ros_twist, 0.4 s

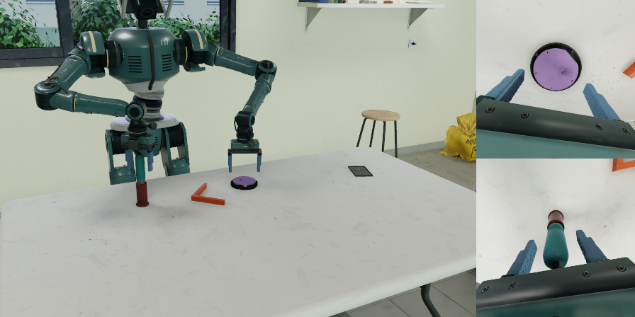R 422 -135 910, 0 0 -100, 64 77 0, 70. L 405 292 831, -1 1 -100, -36 -93 0, 104. Base. Camera 1933 -463 1491, -85 40 -34, 42 91 1

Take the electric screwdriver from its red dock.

right_twist: {linear: {x: 0.000, y: 0.000, z: -0.029}, angular: {x: 0.00, y: 0.00, z: 0.00}}
right_gripper: {position: 0.030}
left_twist: {linear: {x: 0.000, y: 0.000, z: 0.000}, angular: {x: 0.00, y: 0.00, z: 0.00}}
left_gripper: {position: 0.104}
cmd_vel: {linear: {x: 0.000, y: 0.000}, angular: {z: 0.000}}
